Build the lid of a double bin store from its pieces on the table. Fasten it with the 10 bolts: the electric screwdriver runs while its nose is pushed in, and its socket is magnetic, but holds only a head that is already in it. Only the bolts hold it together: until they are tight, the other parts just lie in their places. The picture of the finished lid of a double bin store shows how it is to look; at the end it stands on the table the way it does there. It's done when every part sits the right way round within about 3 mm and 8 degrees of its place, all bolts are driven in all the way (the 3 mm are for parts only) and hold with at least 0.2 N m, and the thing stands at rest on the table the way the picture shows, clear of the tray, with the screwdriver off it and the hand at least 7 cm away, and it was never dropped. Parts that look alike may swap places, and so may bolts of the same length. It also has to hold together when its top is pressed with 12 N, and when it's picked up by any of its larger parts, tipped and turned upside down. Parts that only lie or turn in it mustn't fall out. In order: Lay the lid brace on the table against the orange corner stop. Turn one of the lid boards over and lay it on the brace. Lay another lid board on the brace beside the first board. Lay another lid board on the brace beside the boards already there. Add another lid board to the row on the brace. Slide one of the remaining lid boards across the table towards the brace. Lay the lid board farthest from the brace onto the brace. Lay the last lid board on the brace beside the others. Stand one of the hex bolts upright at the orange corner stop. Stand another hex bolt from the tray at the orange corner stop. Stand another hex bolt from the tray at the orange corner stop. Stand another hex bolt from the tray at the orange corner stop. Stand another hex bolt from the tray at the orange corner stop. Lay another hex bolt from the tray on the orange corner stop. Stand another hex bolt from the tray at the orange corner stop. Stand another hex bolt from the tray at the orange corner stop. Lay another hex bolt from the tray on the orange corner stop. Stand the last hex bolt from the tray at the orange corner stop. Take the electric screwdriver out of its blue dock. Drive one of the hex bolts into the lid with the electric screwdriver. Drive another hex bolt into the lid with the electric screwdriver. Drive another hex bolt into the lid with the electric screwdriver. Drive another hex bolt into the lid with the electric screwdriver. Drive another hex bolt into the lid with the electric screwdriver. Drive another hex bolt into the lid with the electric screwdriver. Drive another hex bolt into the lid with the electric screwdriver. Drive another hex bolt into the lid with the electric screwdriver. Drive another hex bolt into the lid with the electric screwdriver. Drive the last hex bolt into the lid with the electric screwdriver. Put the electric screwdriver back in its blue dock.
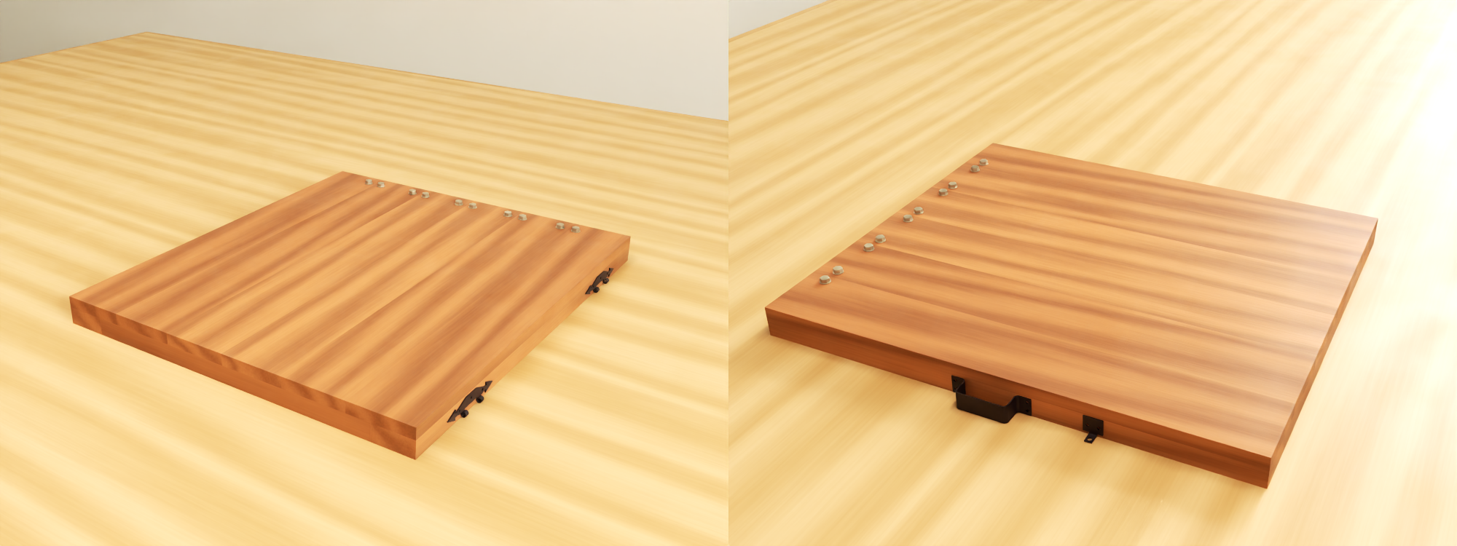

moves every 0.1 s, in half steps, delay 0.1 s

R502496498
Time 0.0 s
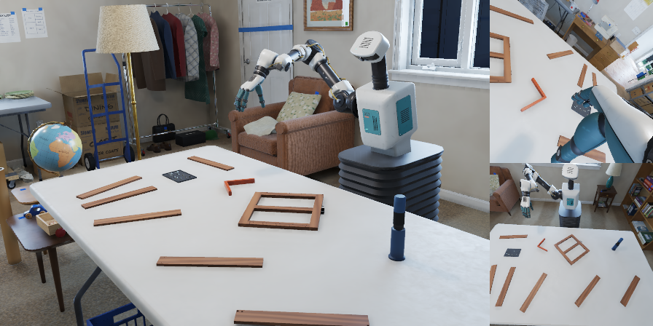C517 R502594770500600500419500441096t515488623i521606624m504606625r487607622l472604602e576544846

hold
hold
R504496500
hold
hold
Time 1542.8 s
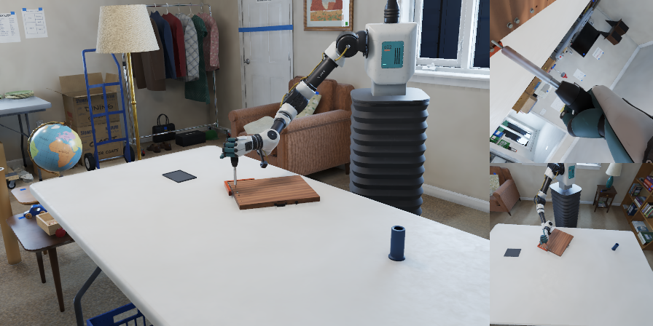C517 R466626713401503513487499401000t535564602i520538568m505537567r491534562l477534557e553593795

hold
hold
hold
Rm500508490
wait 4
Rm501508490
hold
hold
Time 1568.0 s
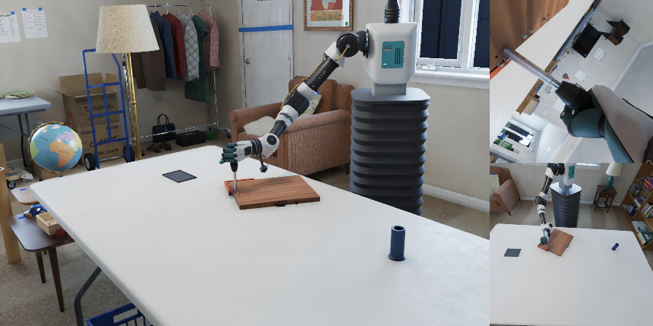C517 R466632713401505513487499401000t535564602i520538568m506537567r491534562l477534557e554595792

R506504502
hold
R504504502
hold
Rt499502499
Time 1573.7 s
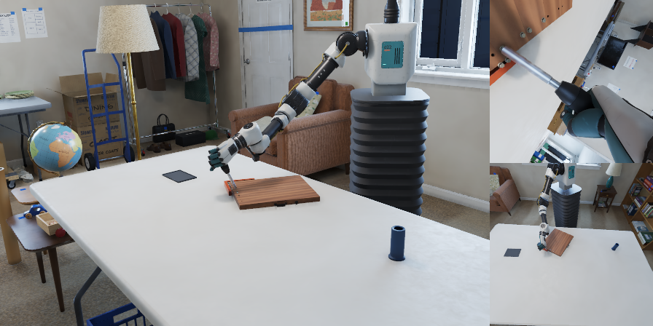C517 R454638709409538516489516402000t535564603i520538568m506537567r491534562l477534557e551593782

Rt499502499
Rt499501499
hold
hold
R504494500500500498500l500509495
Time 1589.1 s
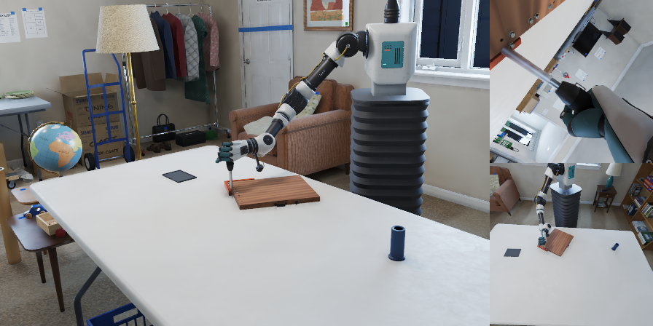C517 R462631716401504514486499401000t535564603i520538568m505537567r491534562l477534557e552593793

hold
Rt499502499m501508489
hold
Rl499509494
Rt499503499
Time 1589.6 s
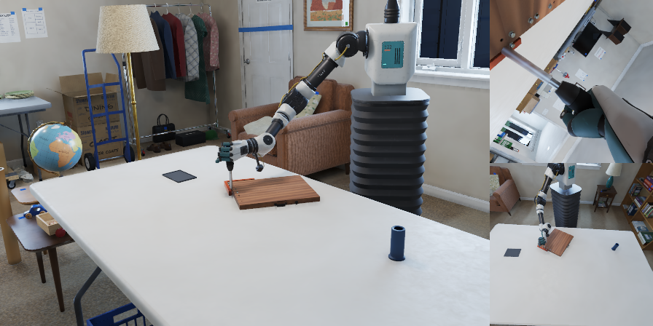C517 R462631716401504514486499401000t535564603i520538568m506537567r491534562l477534557e552593793

Rt499503498
hold
R504494498t499503498
R502490498
R502482498t499503498
R502476500
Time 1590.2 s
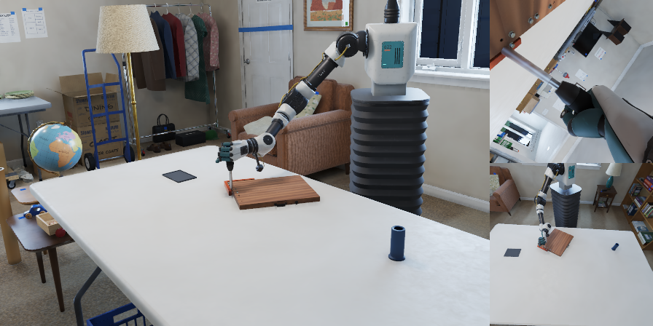C517 R461631716401504514486499401000t535564602i520538568m506537567r491534562l477534557e552593793

R504470500t499504498m500508490
R502470500
R507474489
R515480477
R522486462
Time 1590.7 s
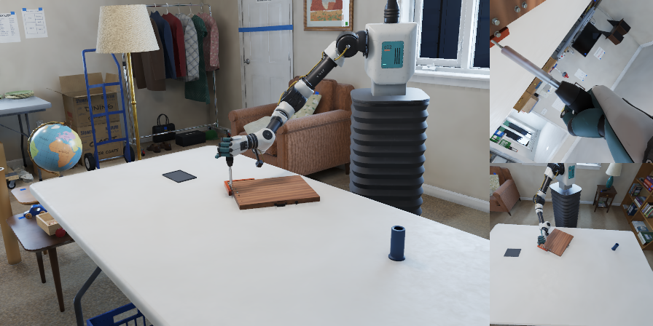C517 R462626715401504513487499401000t535565602i520538568m506537567r491534562l477534557e551592795

R527488452t498504497
R528490446m499508489
R530492444l500509494
R527494450
R523496454
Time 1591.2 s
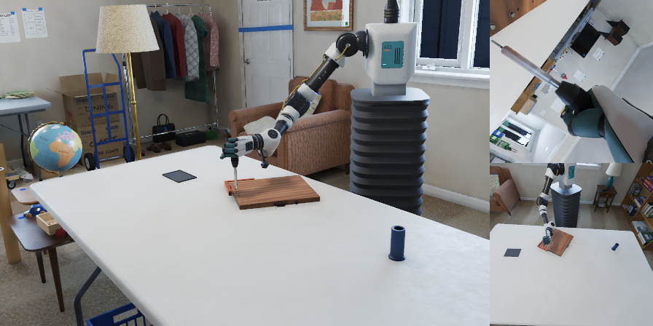C517 R468624702401503514486499401000t534565602i520538568m505537567r491534562l477534557e556597785

R520500463
R518502469t499504497
R513504479m500508490
R509504485
hold
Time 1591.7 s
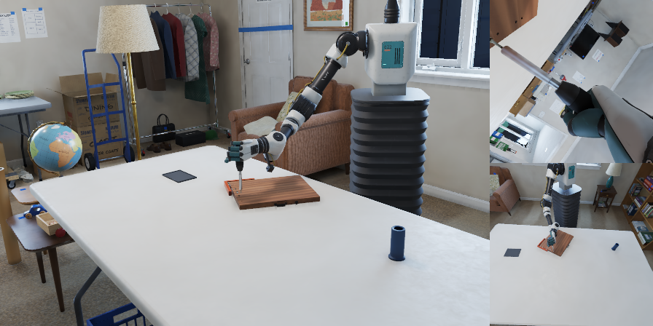C517 R472625694401503514486499401000t534565602i520538568m505537567r491534562l477534557e559599778

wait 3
Rm501508489
hold
Rt499504498
hold
hold
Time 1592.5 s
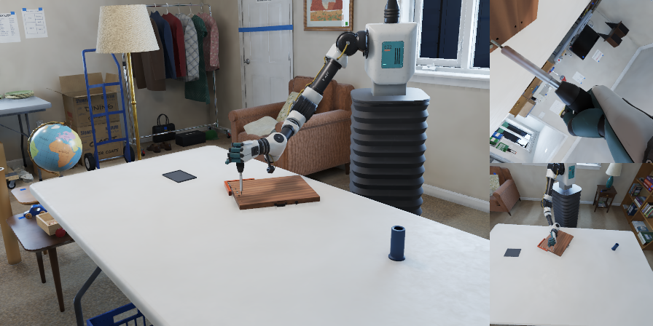C517 R472626694401503514486499401000t534565602i520538568m506537567r491534562l477534557e559599778

hold
hold
hold
Rm500508490
hold
hold
Rt499505497
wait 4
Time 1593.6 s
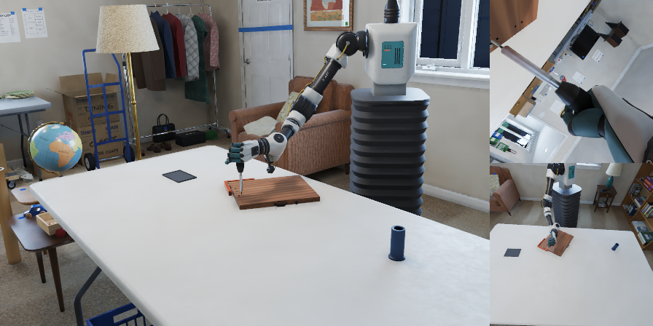C517 R472626694401503514486499401000t535565602i520538568m506537567r491534562l477534557e559599778

Rm499508489
hold
R502496500t498505496
R502496498
R500496496
R500496494
R500496494
R500496494m500508490
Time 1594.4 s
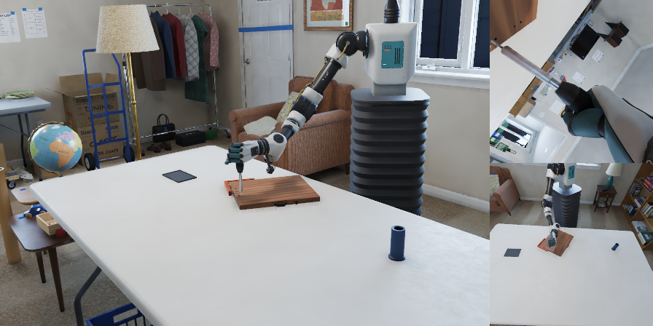C517 R472626693401503514486499401000t534566601i520538568m505537567r491534562l477534557e559599776

R498496496
R498496496t499504497
R498496498
R498494496
R500496496t499504498m501508490
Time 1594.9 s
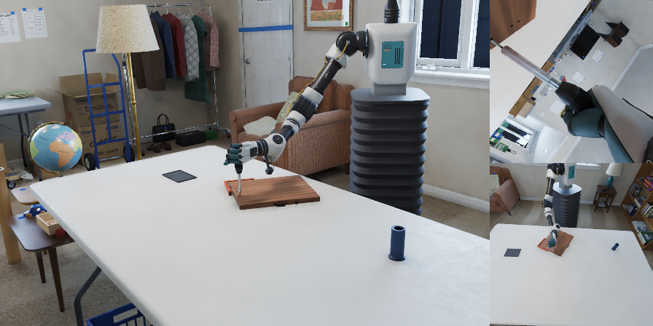C517 R471626692401503514486499401000t534566601i520538568m505537567r491534562l477534557e559598774

R500498496
hold
R502498500
R502500502
hold
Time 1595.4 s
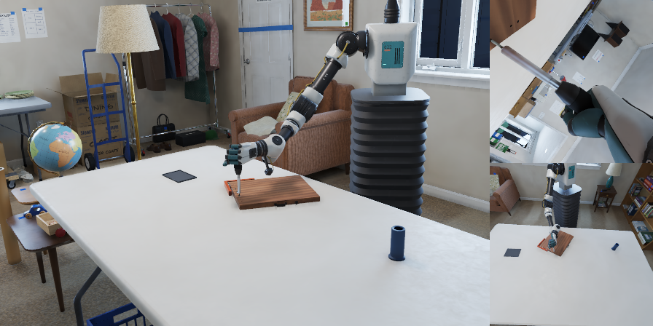C517 R470627691401503514486499401000t535565602i520538568m506537567r491534562l477534557e559598773

hold
Rm500508489
R502494502498500500500
hold
hold
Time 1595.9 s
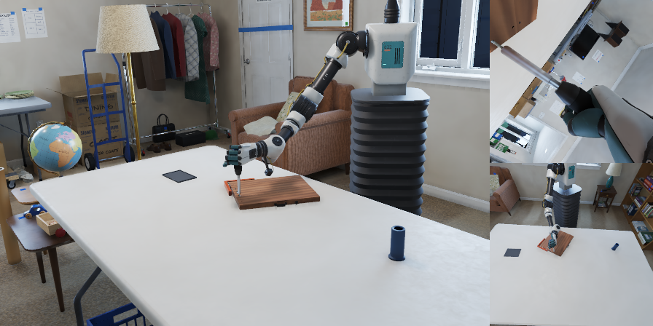C517 R470628691401503513486499401000t535565602i520538568m506537567r491534562l477534557e559598773

Rt498504497
hold
hold
Rm499508489
hold
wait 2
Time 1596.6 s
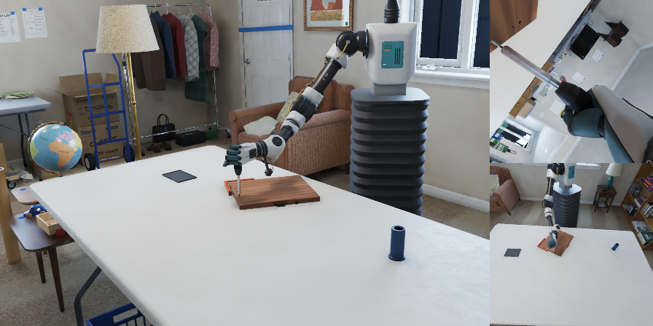C517 R470628691401503513487499401000t534565602i520538568m505537567r491534562l477534557e559598773

hold
hold
R504498500t499504497m500508490
R504502500
R502506500
R498508502
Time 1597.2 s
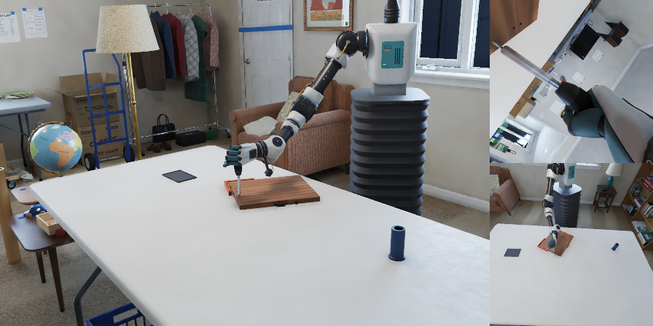C517 R470628691401503514486499401000t534565601i520538568m505537567r491534562l477534557e559598772

R498508502t499504498
R500504502
R502506502m501508490
R502506502
hold
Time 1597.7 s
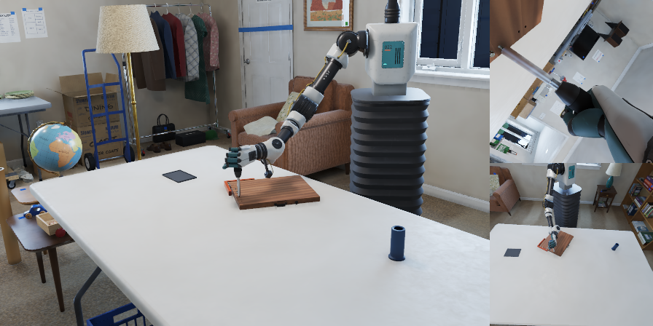C517 R470630691401504513487498401000t534565602i520538568m506537567r491534562l477534557e559597771

hold
hold
hold
hold
R504504502
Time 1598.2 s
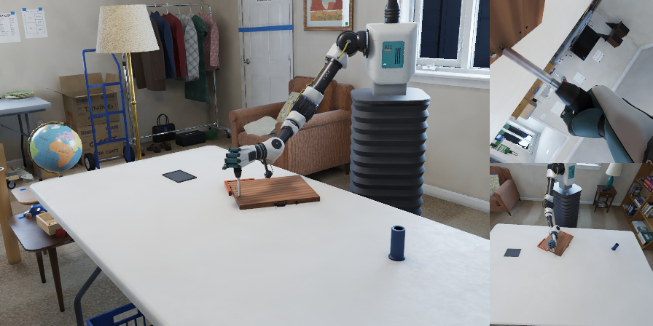C517 R469630691401505513487499401000t534565602i520538568m506537567r491534562l477534557e559597771

hold
R506504502
Rm500508489
R504504502
hold
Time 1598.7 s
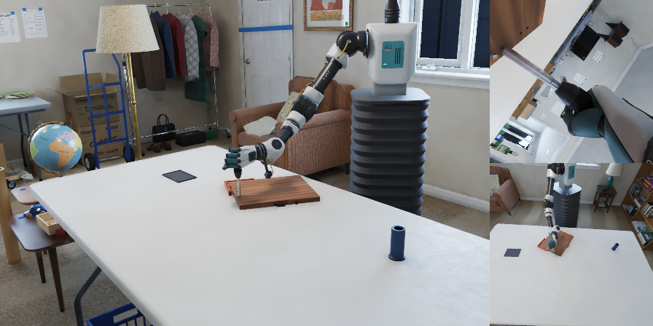C517 R470631691401505513487499401000t534565602i520538568m506537567r491534562l477534557e559597771

Rt499505497
hold
R504504502
Rr500509489
R506504502t499505496
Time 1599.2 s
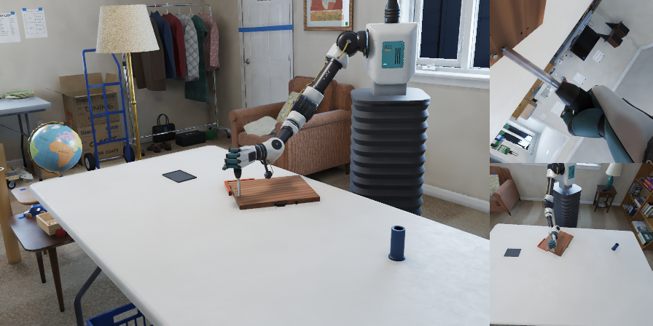C517 R469631691401505513487499401000t535565602i520538568m506537567r491534562l477534557e559597771

hold
hold
R504504502
hold
R504506502
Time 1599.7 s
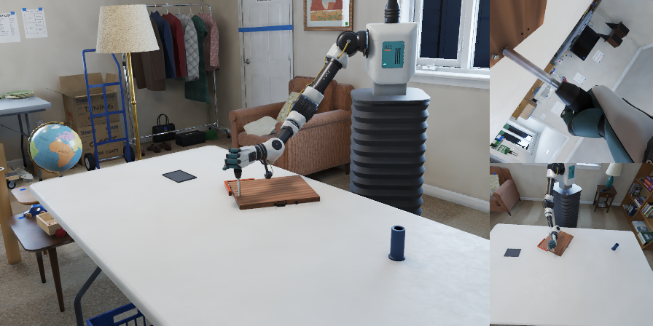C517 R469631691401505513487499401000t535566601i520538568m506537567r491534562l477534557e559597771

hold
Rt498504497m499508490
hold
hold
hold
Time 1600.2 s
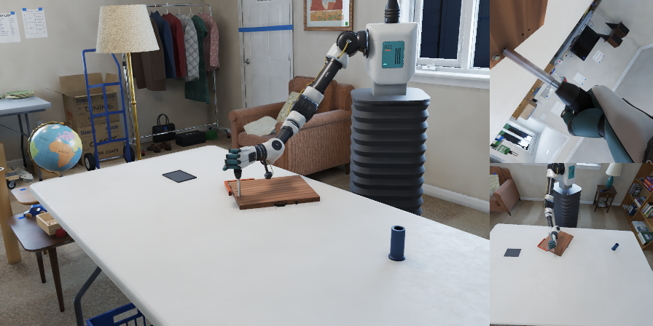C517 R469631691401505513487499401000t534566601i520538568m505537567r491534562l477534557e559597770

Rt499504498r499509489
R504504502m500508490
hold
hold
Rm501508490
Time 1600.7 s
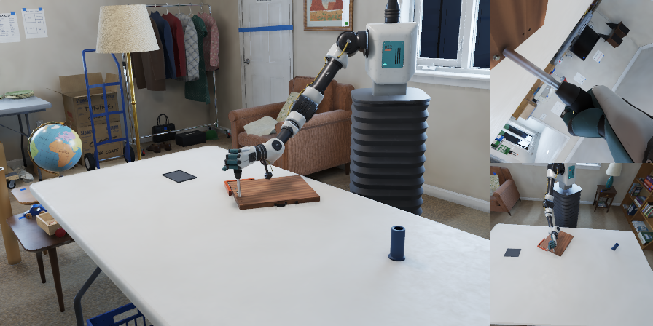C517 R469632691401505513487499401000t534565602i520538568m505537567r490534562l477534557e559597770

R504504502
hold
hold
hold
R504504502
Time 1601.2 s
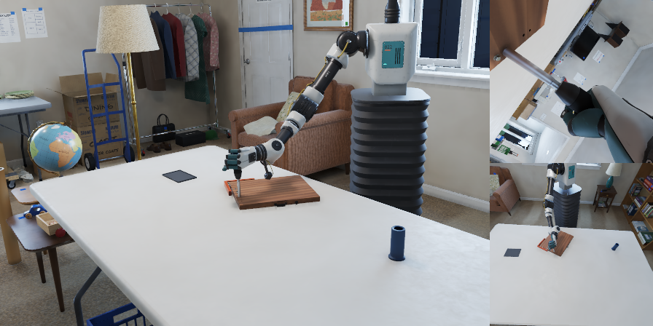C517 R469632691401505513487499401000t534565602i520538568m506537567r490534562l477534557e559597770

hold
hold
R506504502i502508489
hold
Rm500508489
